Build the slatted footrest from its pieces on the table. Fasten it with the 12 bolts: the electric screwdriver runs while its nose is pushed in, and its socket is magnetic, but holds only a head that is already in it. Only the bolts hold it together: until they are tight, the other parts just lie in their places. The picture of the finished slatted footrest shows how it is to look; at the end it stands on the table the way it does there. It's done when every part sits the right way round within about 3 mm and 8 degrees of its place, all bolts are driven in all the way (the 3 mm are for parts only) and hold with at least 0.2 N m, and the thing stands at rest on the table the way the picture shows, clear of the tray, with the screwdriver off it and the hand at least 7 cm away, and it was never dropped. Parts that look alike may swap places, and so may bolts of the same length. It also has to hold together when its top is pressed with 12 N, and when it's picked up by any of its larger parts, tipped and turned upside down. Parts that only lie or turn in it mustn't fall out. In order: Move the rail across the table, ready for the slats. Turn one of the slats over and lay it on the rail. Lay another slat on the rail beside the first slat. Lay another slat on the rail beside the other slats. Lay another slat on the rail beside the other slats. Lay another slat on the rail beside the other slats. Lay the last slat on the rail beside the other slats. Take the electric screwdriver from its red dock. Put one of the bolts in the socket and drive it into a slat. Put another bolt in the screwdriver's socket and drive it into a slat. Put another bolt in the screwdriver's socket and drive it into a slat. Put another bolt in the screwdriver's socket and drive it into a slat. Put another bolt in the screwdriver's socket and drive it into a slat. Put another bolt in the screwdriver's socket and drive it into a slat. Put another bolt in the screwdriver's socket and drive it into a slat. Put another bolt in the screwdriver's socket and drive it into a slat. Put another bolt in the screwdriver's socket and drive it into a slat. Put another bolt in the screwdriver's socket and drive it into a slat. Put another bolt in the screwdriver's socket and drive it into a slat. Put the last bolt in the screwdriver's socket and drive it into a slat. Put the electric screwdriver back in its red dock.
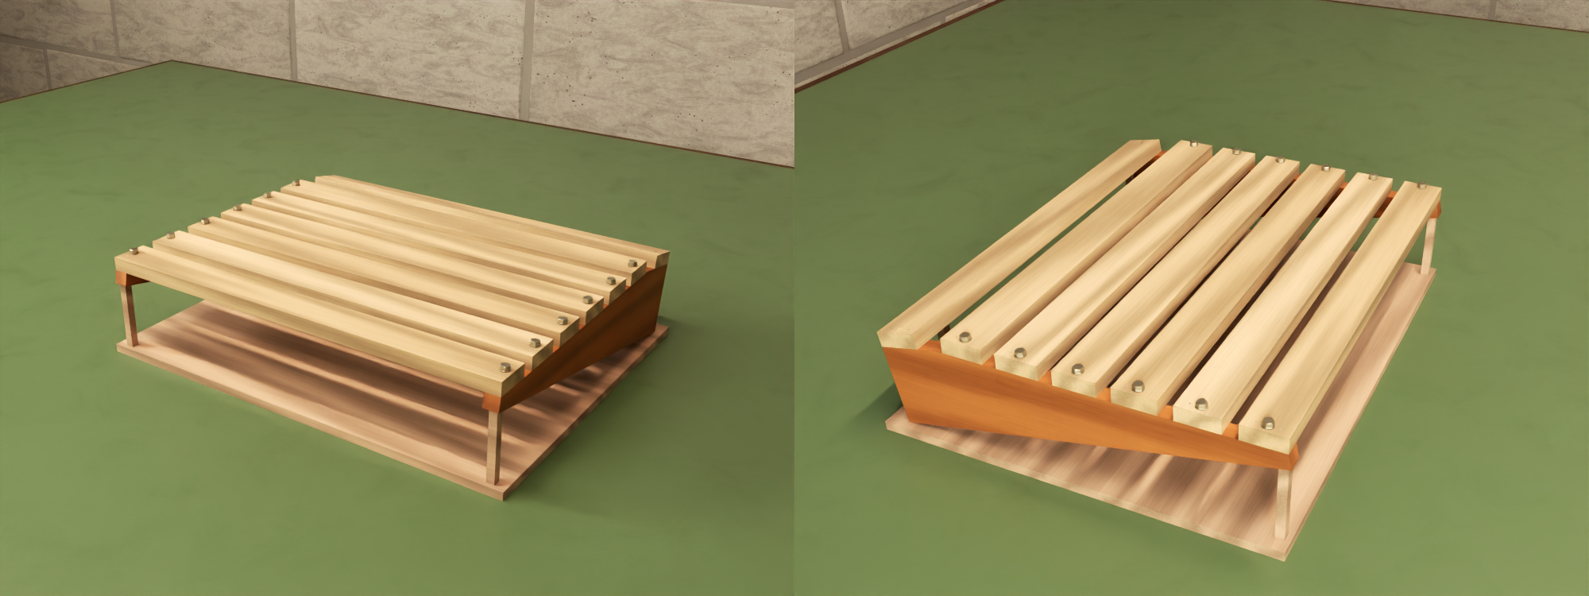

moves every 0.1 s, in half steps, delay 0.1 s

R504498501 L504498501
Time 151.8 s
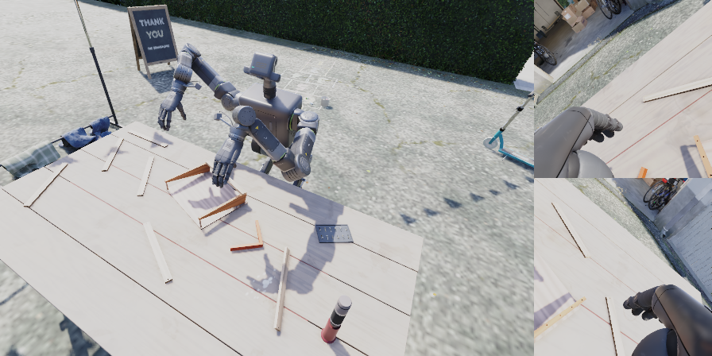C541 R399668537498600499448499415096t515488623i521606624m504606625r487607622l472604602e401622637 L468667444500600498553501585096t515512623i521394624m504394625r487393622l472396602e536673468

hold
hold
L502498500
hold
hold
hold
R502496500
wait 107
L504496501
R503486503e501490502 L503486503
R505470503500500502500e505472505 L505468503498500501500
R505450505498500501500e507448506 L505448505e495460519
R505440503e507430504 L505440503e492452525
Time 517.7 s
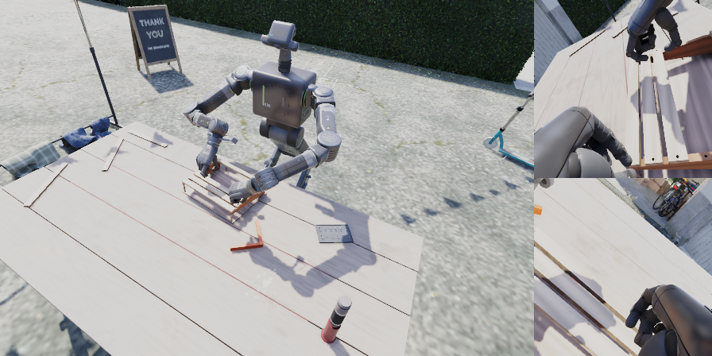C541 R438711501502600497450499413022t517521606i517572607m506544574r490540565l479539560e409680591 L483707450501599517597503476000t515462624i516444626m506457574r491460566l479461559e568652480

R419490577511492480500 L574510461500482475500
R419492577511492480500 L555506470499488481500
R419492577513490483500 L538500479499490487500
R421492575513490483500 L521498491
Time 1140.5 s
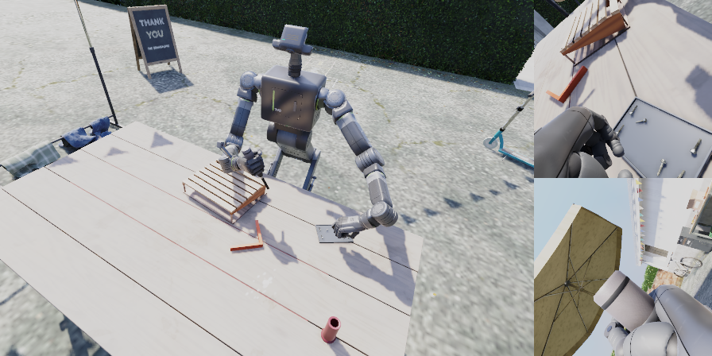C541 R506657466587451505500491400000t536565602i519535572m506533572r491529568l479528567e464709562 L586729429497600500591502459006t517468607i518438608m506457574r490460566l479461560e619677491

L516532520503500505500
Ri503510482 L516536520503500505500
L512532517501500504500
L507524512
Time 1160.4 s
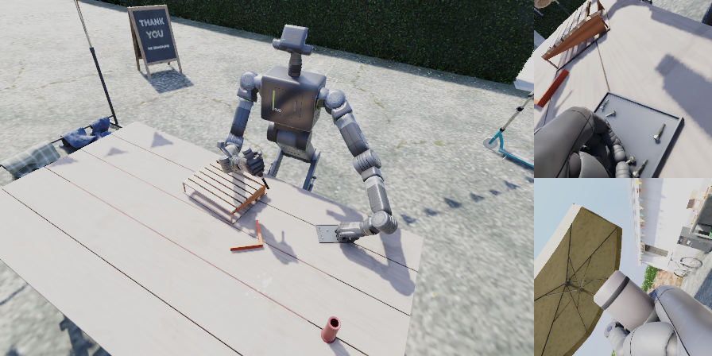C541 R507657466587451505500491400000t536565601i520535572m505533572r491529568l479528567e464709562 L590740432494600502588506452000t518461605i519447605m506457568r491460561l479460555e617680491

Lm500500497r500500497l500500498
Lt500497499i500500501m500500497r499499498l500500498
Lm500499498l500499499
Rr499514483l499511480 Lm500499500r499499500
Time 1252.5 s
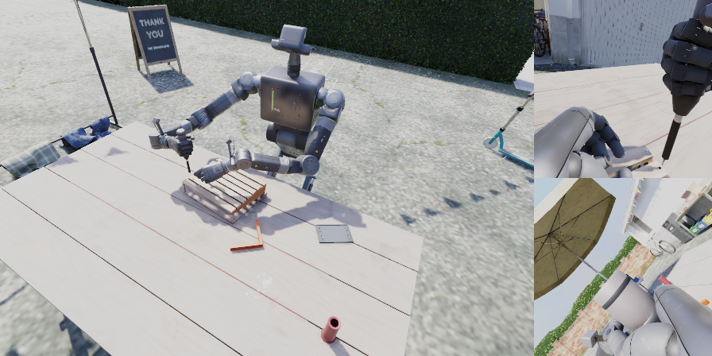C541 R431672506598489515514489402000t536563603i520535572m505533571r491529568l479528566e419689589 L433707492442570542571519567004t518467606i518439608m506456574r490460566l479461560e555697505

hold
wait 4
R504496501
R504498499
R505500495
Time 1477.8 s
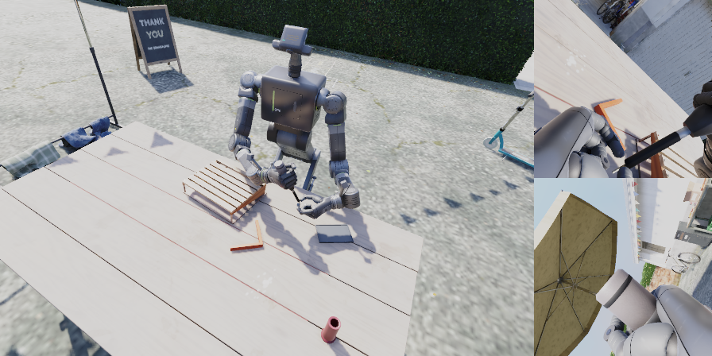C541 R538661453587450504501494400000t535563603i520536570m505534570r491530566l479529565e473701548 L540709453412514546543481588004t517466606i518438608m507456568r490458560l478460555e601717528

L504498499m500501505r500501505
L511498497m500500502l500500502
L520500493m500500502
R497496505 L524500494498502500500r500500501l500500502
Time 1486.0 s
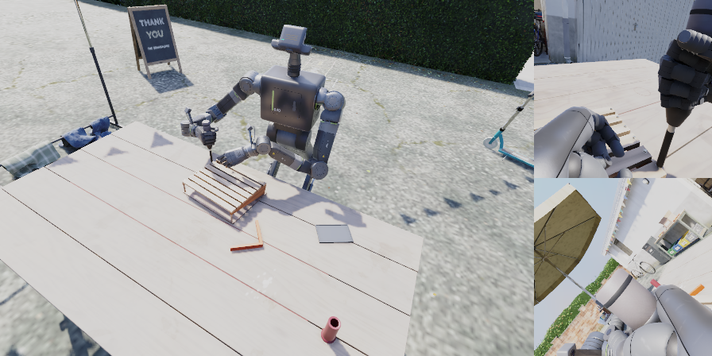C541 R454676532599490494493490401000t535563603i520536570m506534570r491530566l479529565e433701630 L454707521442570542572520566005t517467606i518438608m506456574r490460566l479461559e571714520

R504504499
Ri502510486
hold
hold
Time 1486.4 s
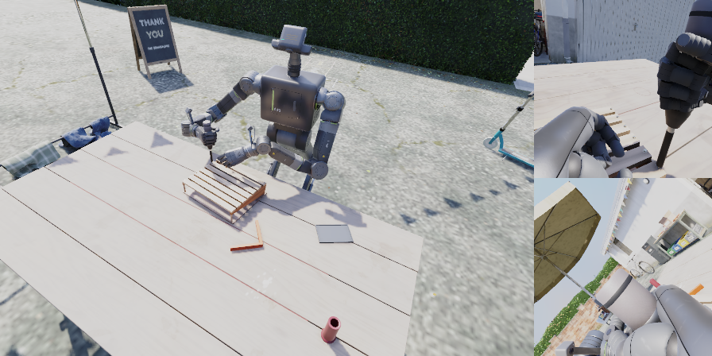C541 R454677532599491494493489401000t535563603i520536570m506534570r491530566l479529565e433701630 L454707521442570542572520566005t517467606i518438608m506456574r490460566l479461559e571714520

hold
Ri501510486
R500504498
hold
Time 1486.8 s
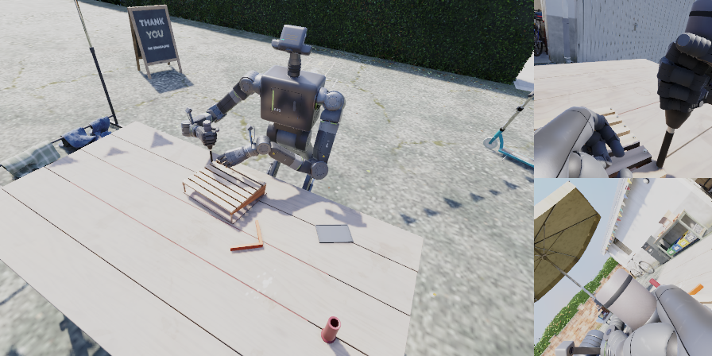C541 R454677532599492494493489401000t535563603i520536570m506534570r491530566l479529565e433701630 L454707521442570542572520566005t517467606i518438608m506456574r490460566l479461559e571714520

hold
Rl500510483
hold
hold
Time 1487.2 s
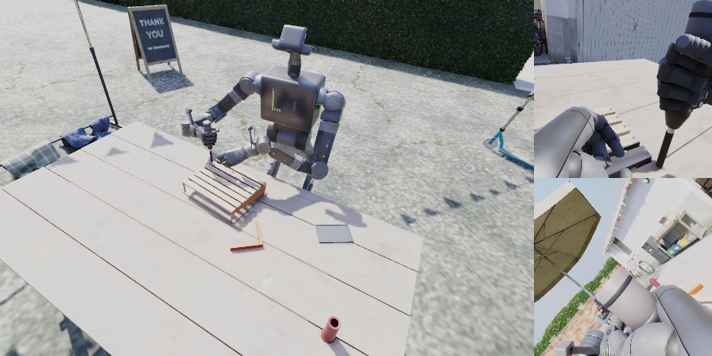C541 R454677532599491494493489401000t535563603i520536570m506534570r491530566l479529565e433701630 L454707521442570542572520566005t517467606i518438608m506456574r490460566l479461559e571714520

R500504498
hold
hold
hold
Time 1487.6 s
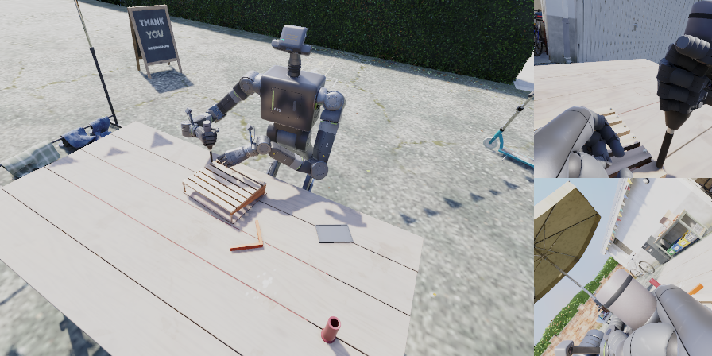C541 R454677532599491494493489401000t535563603i520536570m506534570r491530566l479529565e433701630 L454707521442570542572520566005t517467606i518438608m506456574r490460566l479461559e571714520

hold
Rm499509489e556556467
hold
R501504496
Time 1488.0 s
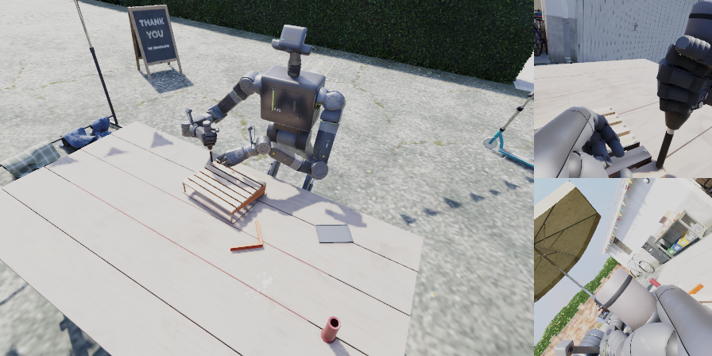C541 R454677532599491494493489401000t535563603i520536570m505534570r491530566l479529565e436704628 L454707521442570542572520566005t517467606i518438608m506456574r490460566l479461559e571714520

R502504499
hold
R500506498
hold
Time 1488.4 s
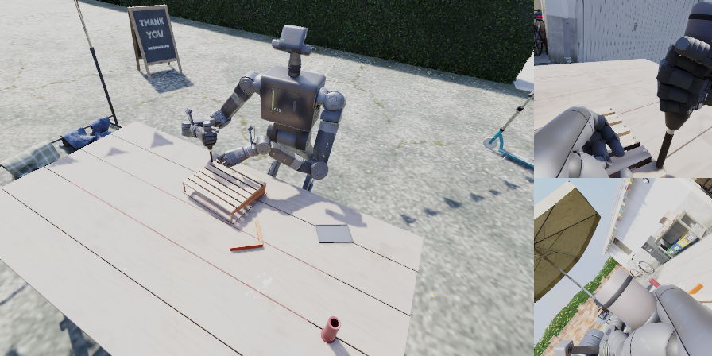C541 R454677532599491494493489401000t535563603i520536570m505534570r491530566l479529565e440708625 L454707521442570542572520566005t517467606i518438608m506456574r490460566l479461559e571714520

Rm500509489
R500506498
hold
hold
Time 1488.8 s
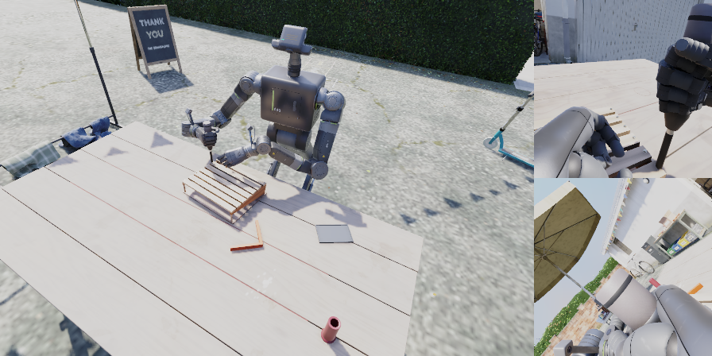C541 R454678532599491494493489401000t535563603i520536570m505534570r491530566l479529565e440708625 L454707521442570542572520566005t517467606i518438608m506456574r490460566l479461559e571714520

hold
R500506498
hold
hold
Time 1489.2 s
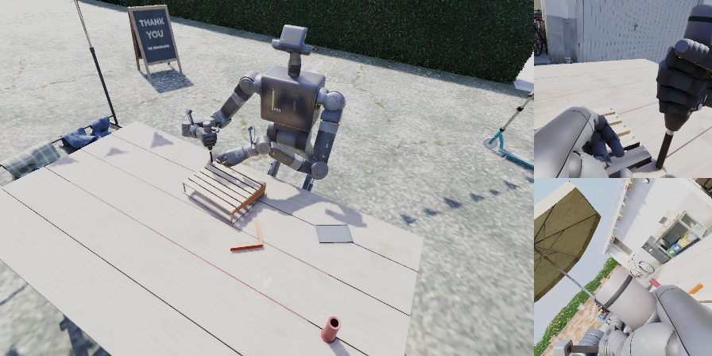C541 R454678532599491494493489401000t535563603i520536570m505534570r491530566l479529565e440708625 L454707521442570542572520566005t517467606i518438608m506456574r490460566l479461559e571714520

R501506496
hold
R500506498
R500506498
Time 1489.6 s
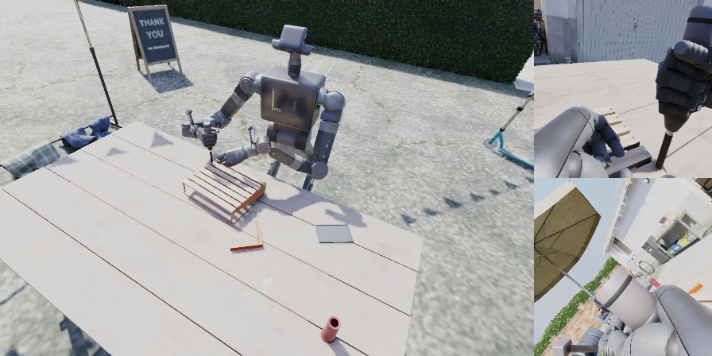C541 R454678532599492494493489401000t535563603i520536570m505534570r491530566l479529565e440708625 L454707521442570542572520566005t517467606i518438608m506456574r490460566l479461559e571714520

hold
hold
R500506498
hold
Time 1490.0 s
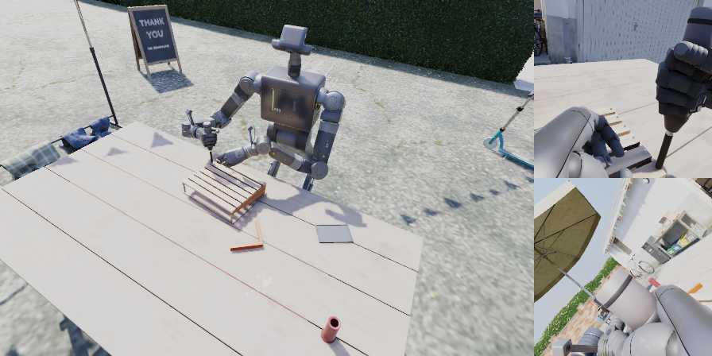C541 R454678532599492494493489401000t535563603i520536570m505534570r491530566l479529565e440708625 L454707521442570542572520566005t517467606i518438608m506456574r490460566l479461559e571714520

hold
R500506498
hold
hold
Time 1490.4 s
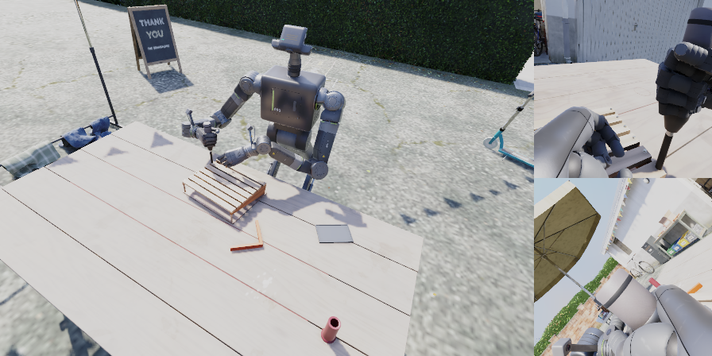C541 R454679532599492494493489401000t535563603i520536570m505534570r491530566l479529565e440708625 L454707521442570542572520566005t517467606i518438608m506456574r490460566l479461559e571714520

R501508496
hold
R500506498r499513486
hold
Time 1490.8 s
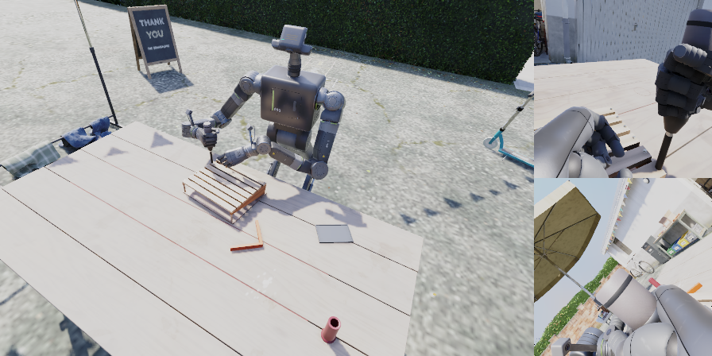C541 R454679532599492494493489401000t535563603i520536570m505534570r491530566l479529565e441708625 L454707521442570542572520566005t517467606i518438608m506456574r490460566l479461559e571714520

hold
hold
R499506496l499510483
hold
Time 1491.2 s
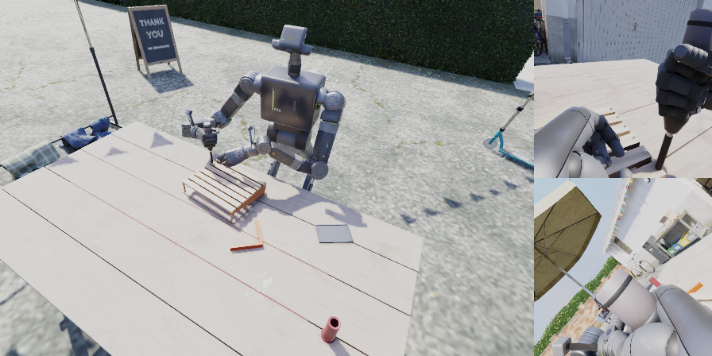C541 R454679532599492494493489401000t535563603i520536570m505534570r491530566l479529565e440708625 L454707521442570542572520566005t517467606i518438608m506456574r490460566l479461559e571714520

R500508498
hold
R500506498
hold
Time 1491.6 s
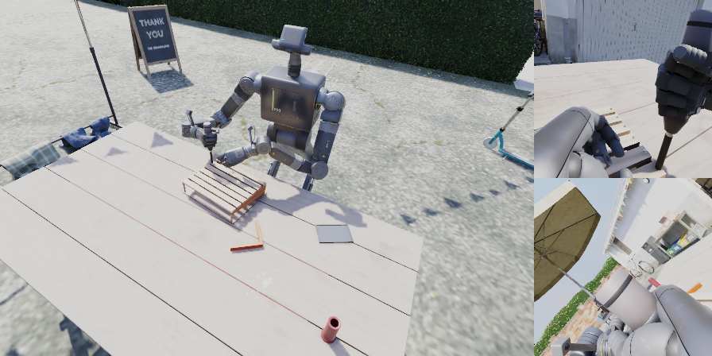C541 R454679532599492494493489401000t535563603i520536570m505534570r491530566l479529565e441708625 L454707521442570542572520566005t517467606i518438608m506456574r490460566l479461559e571714520

Rr498513486
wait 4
Re546538466
hold
Rl500510482
hold
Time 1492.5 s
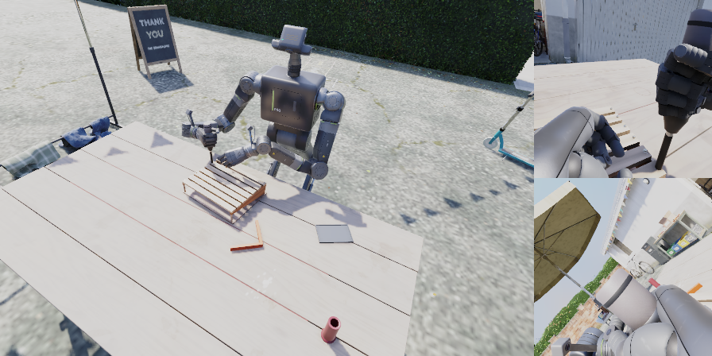C541 R454679532599492494493489401000t535563603i520536570m505534570r491530566l479529565e446713621 L454707521442570542572520566005t517467606i518438608m506456574r490460566l479461559e571714520

hold
hold
hold
Rm500509490
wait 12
Rm499509489r498513486
hold
hold
hold
Rm500509489
hold
Rl499510483
hold
L503498497
R499502496 L510494492
R499496496503500497500 L524488487
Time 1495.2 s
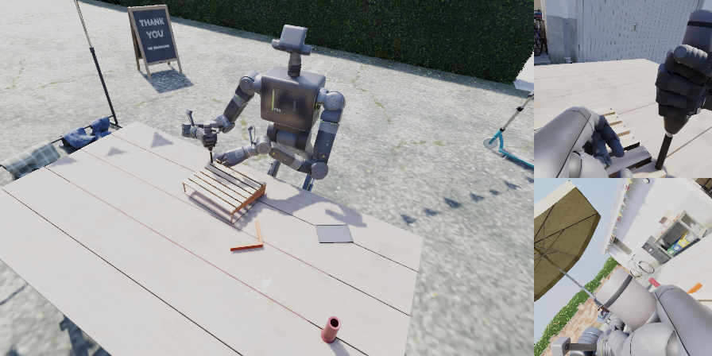C541 R454679532599492494493489401000t535563603i520536570m505535570r491530566l479529565e446713621 L455707521442570542572520566005t517467606i518438608m506456574r490460566l479461559e571714520

R491492485508500492500 L542476480e533490473
R482492475516500485500 L557468471499498498500e550476449
R472494462524500479500 L571462456497496495500
R468496455529500474500 L580462444496496491500
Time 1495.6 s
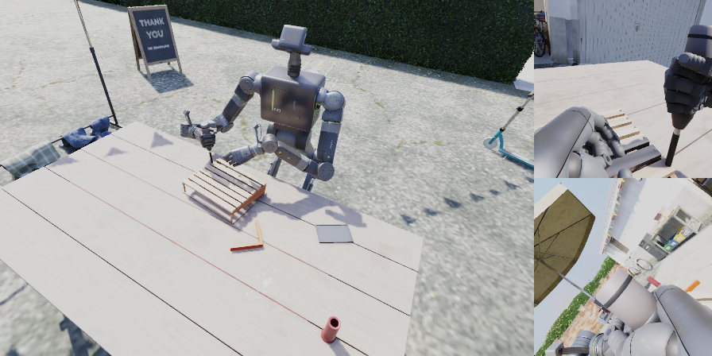C541 R451677528599484493493499400000t535563603i520536570m505535570r491530566l479529565e443711619 L465701515442571541572520567005t517467606i518438608m506456574r490460566l479461559e580710512

R465498452532500473500 L581466434495494486500e555464446
R462502453530502472500 L576470428492490482500
R464506456530502472500 L575474424489488477500
R469506459529502476500l500510482 L573476421488488474500
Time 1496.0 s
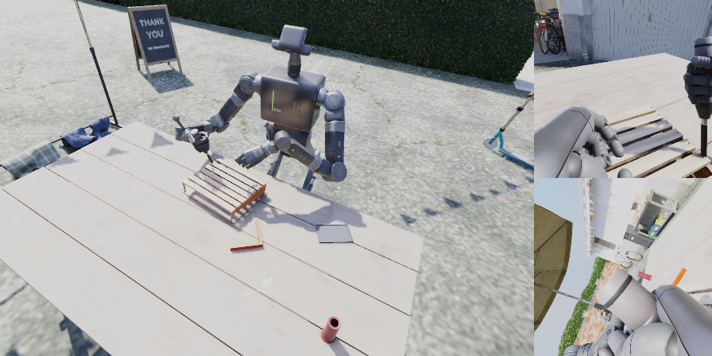C541 R443677518594468487494522403000t535563603i520536570m505535570r491530566l479529565e437709614 L481695501449579533569515571005t517467606i518438608m506456574r490460566l479461559e590703502

R482504475518500484500 L576478420488486474500
R494496490 L575480422488486474500
R502488500 L577480422488486474500
R506480501 L580478421488486474500
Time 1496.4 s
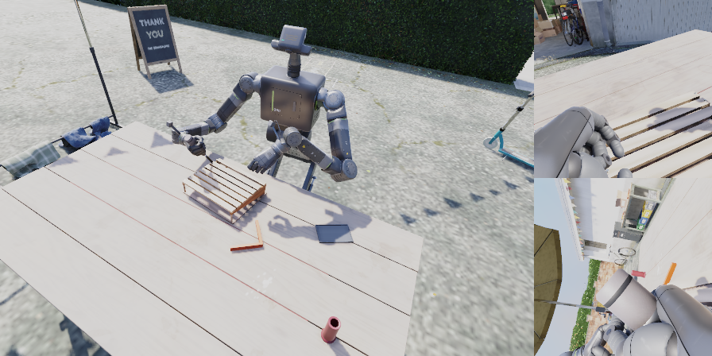C541 R440678515591463484496530405000t535563603i520536570m505535570r491530566l479529564e436707612 L496692484461590522564509576005t517467606i518438608m506456574r490460566l479461559e598693494

R506476501 L579480423488486474500
R504474501 L578480421488486474500
R504468501 L578480421488486474500
R507458498497500503500 L577480422488486474500
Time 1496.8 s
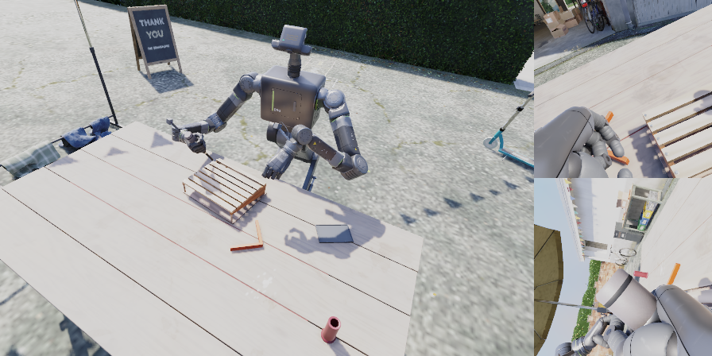C541 R440673515591463484496530405000t535563603i520536570m505535570r491530566l479529564e434707612 L512689468476597511557505582005t517467606i518438608m506456574r490460566l479461559e606684489

R519450488494500507500 L577480422488486474500
R533448475489500512500 L575482422488488474500
R551456461481500518500 L568482426489488477500
R565464448476500523500 L559486438491490479500
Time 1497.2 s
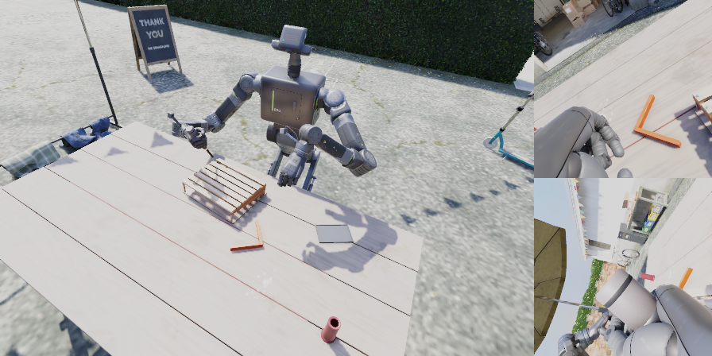C541 R446664510594468487494522403000t535563603i520536570m505535570r491530566l479529564e433706607 L528685452492600502551502586005t517467606i518438608m506456574r490460566l479461559e611676487

R575474438472502528500 L544490455494492484500
R578478437470502528500 L530492472494494490500
R576480445471502526500 L516494487
R567482453476502523500
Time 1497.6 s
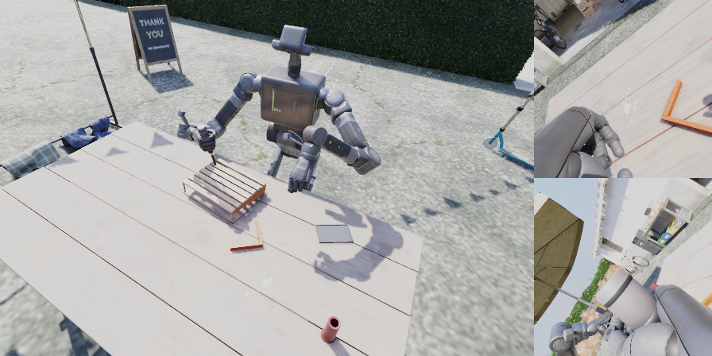C541 R461661498598482492492501400000t535563603i520536570m505535570r491530566l479529564e437707592 L535684445500600498547501588005t517467606i518438608m506456574r490460566l479461559e613673486

R549486469483502518500
R532490479488502514500
R515494491
hold
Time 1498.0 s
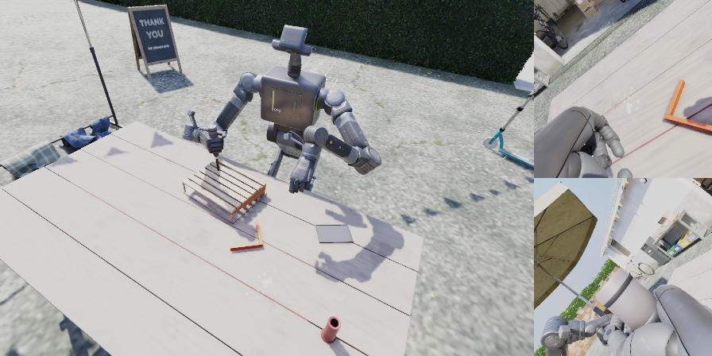C541 R468659493599490493492491401000t535563603i520536570m505535570r491530566l479529564e439707586 L535684444500600498547502588005t517467606i518438608m506456574r490460566l479461559e613673486

R500498502500500502500
Rm500509488
R501496502l500510483
hold
Ri502510487
Rr499513486
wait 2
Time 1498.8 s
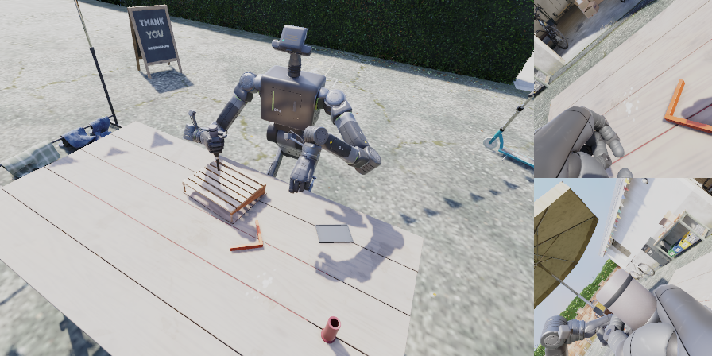C541 R468659493599490493492491401000t535563603i520536570m505534570r491530566l479529565e439707586 L535684444500600498547502588005t517467606i518438608m506456574r490460566l479461559e613673486

hold
Rm500509489
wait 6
Ri501510486
hold
hold
Rm499509489
hold
hold
Rr498513486
hold
Rm500509489
hold
Rl499510483
hold
hold
B500505503
Rl500510483 B499515507
B498526512
B497535517
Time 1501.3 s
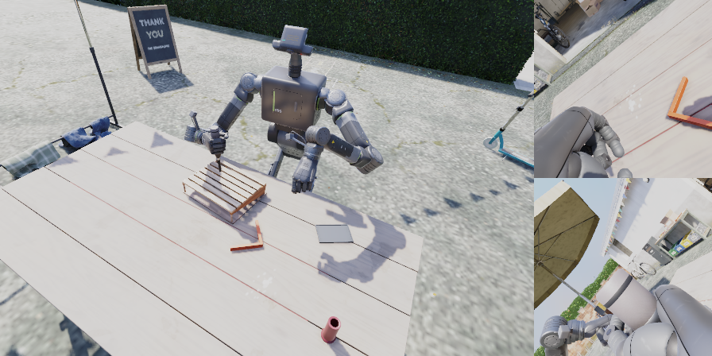C541 R474660490599490494493491401000t535563603i520536570m505534570r491530566l479529565e444707582 L541684443501600498545502589005t517467606i518438608m506456574r490460566l479461559e620673486

B496544522
B495552526
B494559529
B493562531
